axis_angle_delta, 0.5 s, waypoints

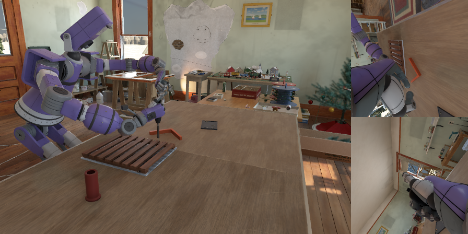R 633 -147 982, 1 94 34, 99 -6 14, 0, tips 67 95 79, 21 34 77, 6 29 63, -11 28 59. L 603 194 946, 77 -24 -59, 49 82 30, 3, tips 17 -34 107, 18 -60 108, 6 -44 74, -10 -40 66. Base. Camera 903 -1244 1237, -17 94 -29, 98 18 2

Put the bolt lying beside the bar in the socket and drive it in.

right position: 0.1 0.1 -0.3; rotation: -0.42 0.26 -0.87 0.7; thumb: -0.3 0.1 0.0; index: 0.0 0.0 -0.3; middle: 0.0 0.2 -0.2; ring: 0.0 0.1 -0.2
left position: 0.0 0.0 0.0; gripper: 0.2; thumb: 0.1 -0.1 0.0; index: 0.0 0.0 0.0; middle: 0.0 0.0 0.0; ring: 0.0 0.0 -0.1
base: 0.0 0.0 0.0
